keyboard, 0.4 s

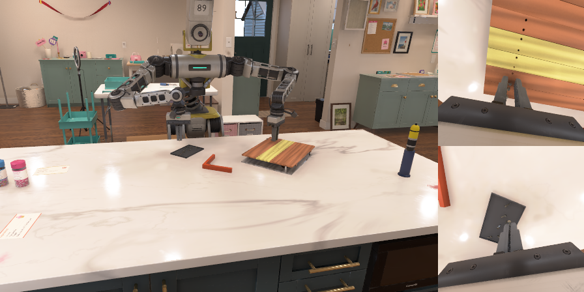R -179 481 1437, 2 100 1, -100 2 -6, 2. L 293 503 1522, -1 100 0, -55 -1 -84, 15. Base. Camera 559, 1 34 94, 100 -2 0

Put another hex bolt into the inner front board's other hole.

R> d61 r12 w11 i6 q25 l16 x1
